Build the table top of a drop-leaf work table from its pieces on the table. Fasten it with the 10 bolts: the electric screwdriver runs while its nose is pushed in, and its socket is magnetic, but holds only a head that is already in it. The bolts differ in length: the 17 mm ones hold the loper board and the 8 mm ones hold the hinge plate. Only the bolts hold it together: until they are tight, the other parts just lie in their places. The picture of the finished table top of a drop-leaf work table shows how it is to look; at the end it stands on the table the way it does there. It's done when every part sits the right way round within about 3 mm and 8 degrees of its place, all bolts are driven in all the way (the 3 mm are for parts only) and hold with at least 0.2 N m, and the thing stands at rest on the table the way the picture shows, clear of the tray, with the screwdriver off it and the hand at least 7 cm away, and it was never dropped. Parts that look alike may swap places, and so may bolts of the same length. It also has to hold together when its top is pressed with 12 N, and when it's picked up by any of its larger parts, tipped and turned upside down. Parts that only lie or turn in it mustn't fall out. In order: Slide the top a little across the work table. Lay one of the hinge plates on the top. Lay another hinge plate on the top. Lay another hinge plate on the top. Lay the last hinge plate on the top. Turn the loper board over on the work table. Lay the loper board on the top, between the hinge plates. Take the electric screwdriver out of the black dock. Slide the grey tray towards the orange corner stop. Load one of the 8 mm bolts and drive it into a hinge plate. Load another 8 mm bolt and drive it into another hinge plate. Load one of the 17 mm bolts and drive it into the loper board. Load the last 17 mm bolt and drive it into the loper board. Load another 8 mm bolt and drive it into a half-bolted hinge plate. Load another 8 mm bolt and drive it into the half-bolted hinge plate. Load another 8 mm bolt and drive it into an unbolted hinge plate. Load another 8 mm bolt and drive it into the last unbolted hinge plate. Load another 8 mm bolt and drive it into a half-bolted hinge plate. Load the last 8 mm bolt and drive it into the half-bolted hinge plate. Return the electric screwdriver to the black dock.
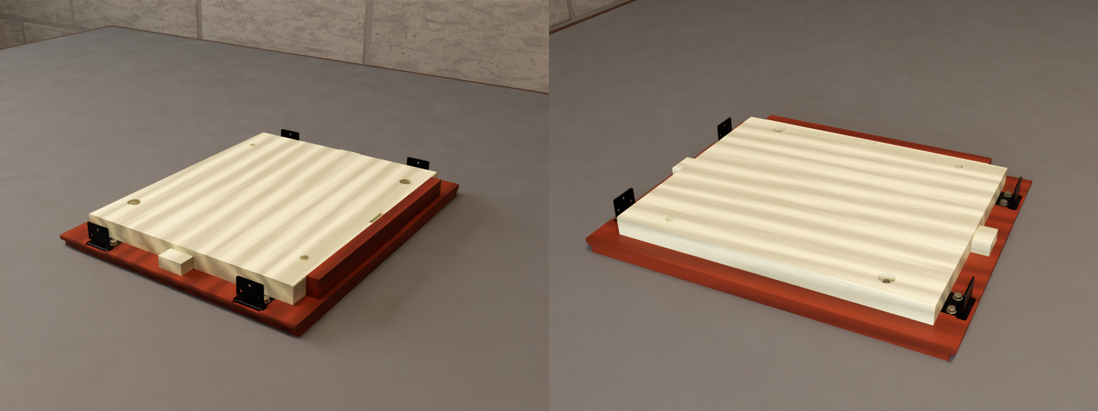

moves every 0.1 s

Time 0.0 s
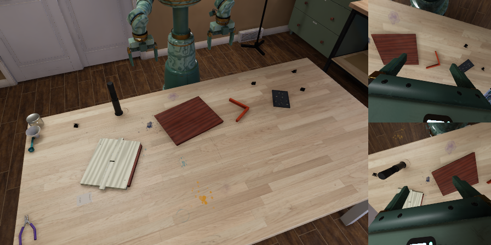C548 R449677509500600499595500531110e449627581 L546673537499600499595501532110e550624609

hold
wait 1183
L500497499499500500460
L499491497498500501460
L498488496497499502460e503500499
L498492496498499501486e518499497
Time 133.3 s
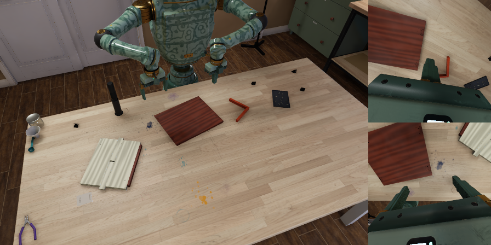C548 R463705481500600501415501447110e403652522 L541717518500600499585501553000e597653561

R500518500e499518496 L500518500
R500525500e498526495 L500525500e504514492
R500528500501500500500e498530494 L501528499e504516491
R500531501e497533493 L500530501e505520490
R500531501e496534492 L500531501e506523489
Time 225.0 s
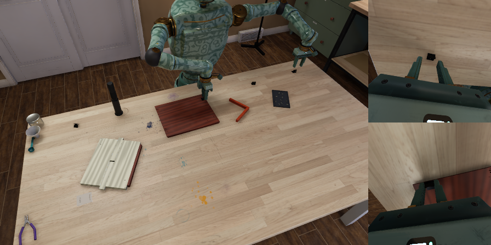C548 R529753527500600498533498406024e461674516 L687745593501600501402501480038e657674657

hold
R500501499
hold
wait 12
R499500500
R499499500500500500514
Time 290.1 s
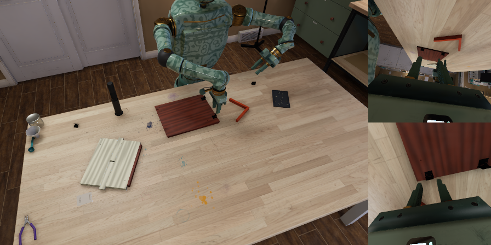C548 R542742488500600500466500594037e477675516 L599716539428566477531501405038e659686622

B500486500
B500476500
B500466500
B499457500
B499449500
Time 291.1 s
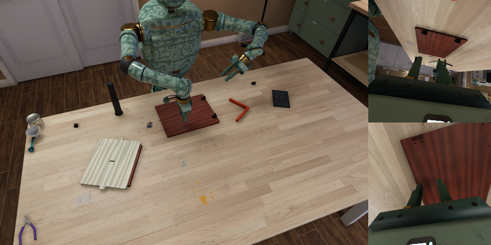C548 R493742472500600500466500594037e431675501 L550716523428566477532501405038e614686607

B500430500
B500433500
B499436500
B499441500
B500448500
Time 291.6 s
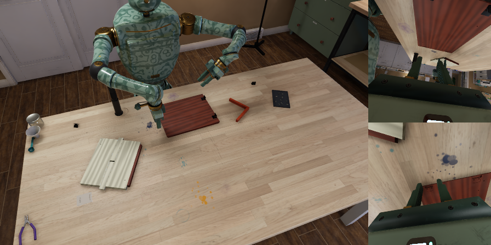C548 R461741461500600500466500594037e398675490 L518715513429566477532501405038e581686596

B500455500
B500464500
B500473500
B499483500
hold
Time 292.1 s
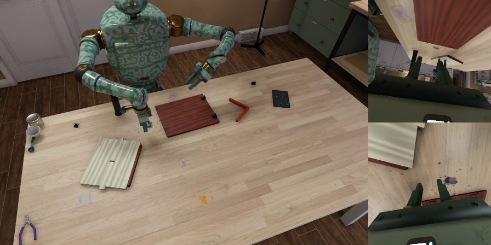C548 R446742456500600500466500594037e381675485 L503716508429566477532501405038e564686591

hold
hold
hold
hold
hold
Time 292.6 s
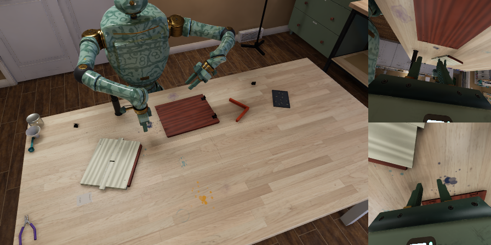C548 R447742456500600500466500594037e381675485 L504716508429566477532501405038e564686591

hold
hold
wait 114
L501500501
R496498501 L506501503500498500500
R492497503501501499500 L513503507501496499500
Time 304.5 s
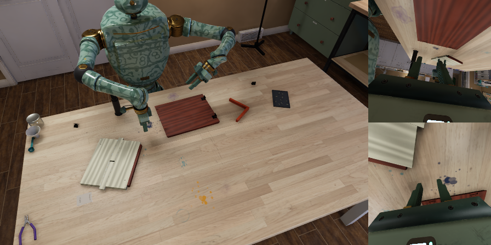C548 R446741456500600500466500594037e381675485 L505716508429566476533501405038e564686592

R486494505503503499500 L524505512502493498500
R480493506504504498500 L533508517503489497500
R475491506505505498500 L539510520504487497500
R470490507505506498500 L541511520505487497500
R468491508505506498500 L543511520505487497500
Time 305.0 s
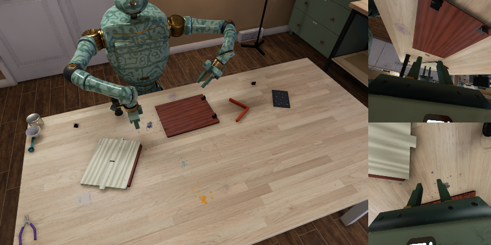C548 R435738459504600507473495596037e367674485 L523721517437571467551505414038e565681608

R468492508504506498500 L544511521506486496500
R468493507503506498500 L544512522507486495500
R468494507503506498500 L543512521507486495500
R468495507503507499500 L542512521507486496500
R468495507502507500500 L543512522507485495500
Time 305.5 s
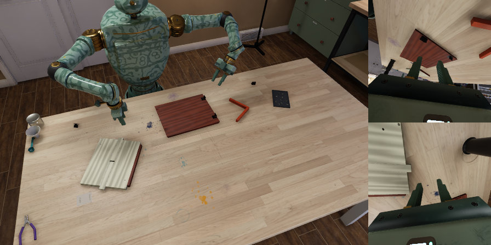C548 R418734463509599512485490598037e348674488 L546727528452579461572510431038e563675622

R468496507501507500500 L544512522508485495500
R468496507500507500500 L544512522509486495500
R467497506500507500500 L544512522509486495500
R466497506500507501500 L544512524509486494500
R466498507499507502500 L543511524509486494500
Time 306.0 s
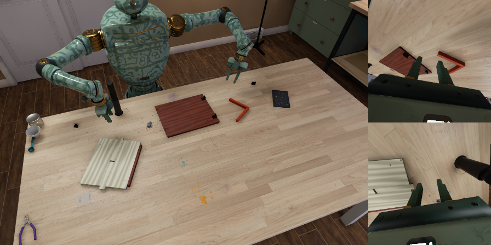C548 R400733466510599510498490599037e332673496 L570734540470588464588511454038e561672627

R467499507498507502500 L543511524509486494500
R467500506498507503500 L544512524510485494500
R467500506498507504500 L544512524510485494500
R467501506497507504500 L544512524510486494500
R468502506497507504500 L543511523510486494500
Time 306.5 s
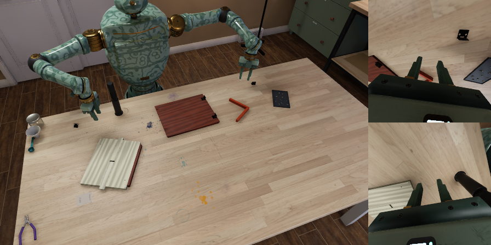C548 R383733470506600504511495599037e318674506 L594740553487596475598508481038e561672627

R471502505497507504500 L541510523510487494500
R475502504497505504500 L538509520510488495500
R482502503498503503500 L529507515507491496500
R489501502499502502500 L519505510505494497500
R495500501 L509502505
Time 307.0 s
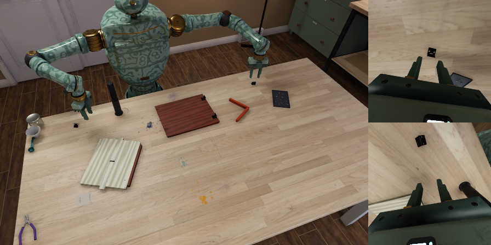C548 R371734471501600500520500598037e312674513 L611744563498599487600502500038e563676622

R498500501500501501500
L500500500500500499500
hold
L500499500
L500499500
hold
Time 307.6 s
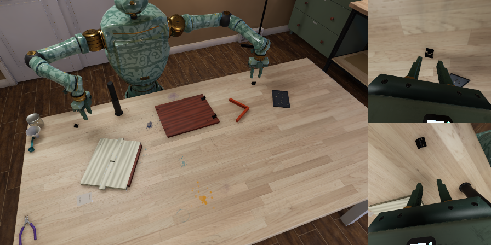C548 R371734472500600500521500598037e312674513 L612745563499599488600501501038e563676621

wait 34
L500500500
L500503499
L499507499
L499511498
L499514497
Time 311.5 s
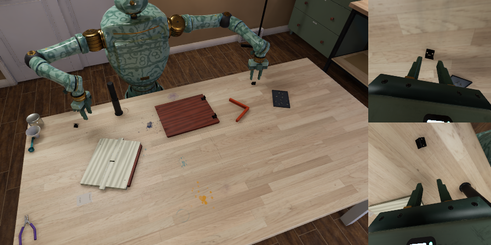C548 R371734472500600500521500598037e312674513 L612748563499599488600501501038e563677621

L499515498
L499514498
L499511499
L500508500
L500505501
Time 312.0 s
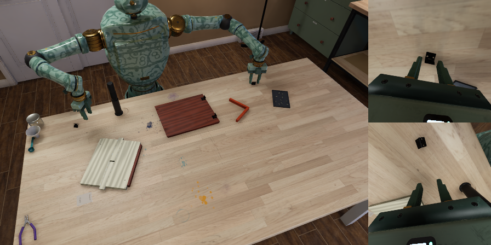C548 R371734472500600500521500598037e312674513 L612755562499599488600501501038e563679619

L500503501
hold
L500500500
L500500500500500500462
hold
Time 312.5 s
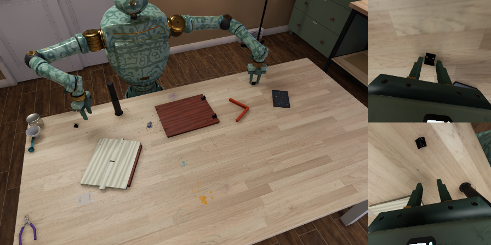C548 R371734472500600500521500598037e312674513 L612755562499599488600501501024e563679618

hold
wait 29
L500498500
L500494500
L499487500
L496480500500501500500
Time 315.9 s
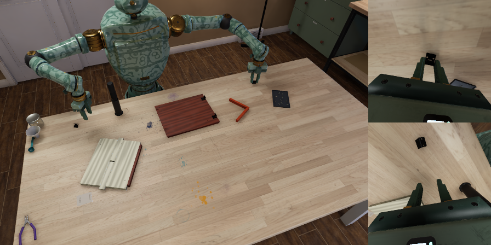C548 R371734472500600500521500598037e312674513 L611752562499599488600501501024e563679619

L491476498500502501500
L480478493500503504500
L469483488500505506500
L461488485500507507500
L456492483501508508500
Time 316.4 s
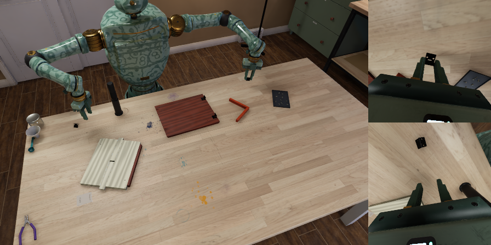C548 R371734472500600500521500598037e312674513 L597743556491599489599509492024e563675622

L454494482501509508500
L453495482501510507500
L453495483500510506500
L453496483500509506500
L453496483501510506500
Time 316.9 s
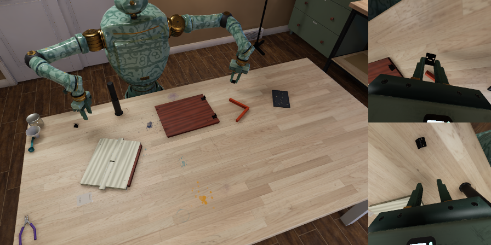C548 R371734472500600500521500598037e312674513 L572740547478597493595519475024e563676620

L454496482501510505500
L454496482501510504500
L453497483501510503500
L455497483500511503500
L455497483500511502500e502511477
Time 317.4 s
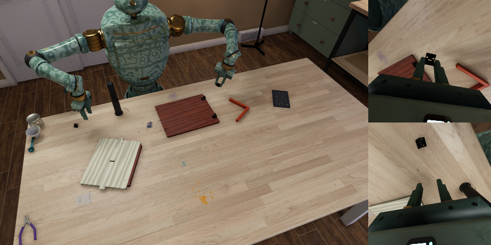C548 R371734472500600500521500598037e312674513 L548739537472596499587525458024e564683611

L456498484500511501500
L456498484500511501500
L456499483500511501500
L456499483500511500500
L457499483500511498500
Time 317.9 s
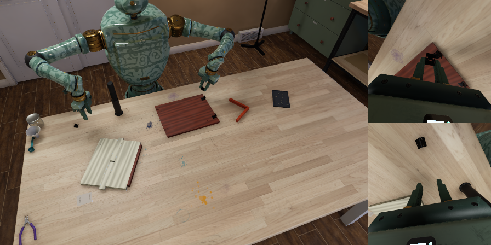C548 R371734472500600500521500598037e312674513 L524738528473596505577525441024e564690595

L457500483499511498500
L457500483499511498500
L456500484499511498500
L456500483498511497500
L456501483497510497500
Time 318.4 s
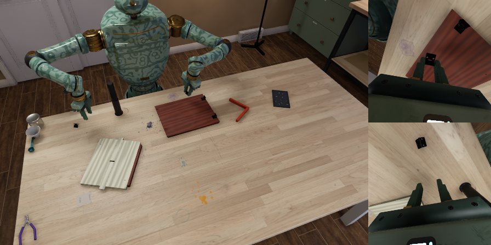C548 R371734472500600500521500598037e312674513 L501738518479597509564520426024e557695572

L456502483497510496500
L456502482497511496500
L457502481497511496500
L458502482496511495500e466504462
L457503483496511495500
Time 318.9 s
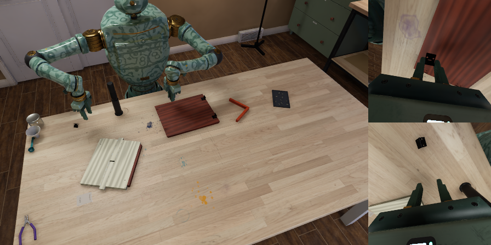C548 R371734471500600500521500598037e312674513 L478740508489599507549511414024e542697550

L458504483496510495500
L460505482495510495500
L463506484495509495500e463505477
L473510489496507497500
L484512493497505498500
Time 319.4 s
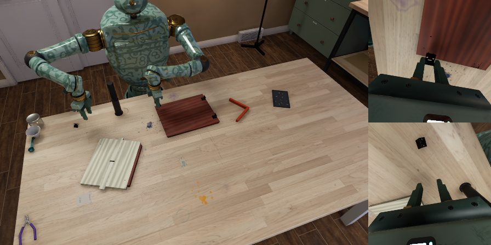C548 R371734472500600500521500598037e312674513 L459744500499600501535502406024e523698536

L493511496
L498507499
L500504501
hold
hold
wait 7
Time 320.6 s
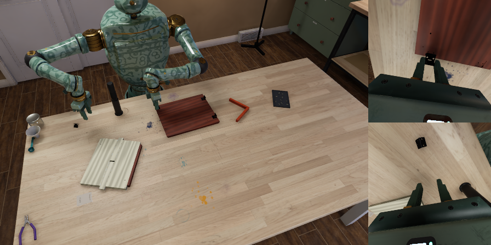C548 R371734472500600500521500598037e312674513 L458747500499600500534501406024e521701536

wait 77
L500501501501500500500
L501503501502500501500
L501504501503500501500
L501504501504500502500
L501504501504500502500
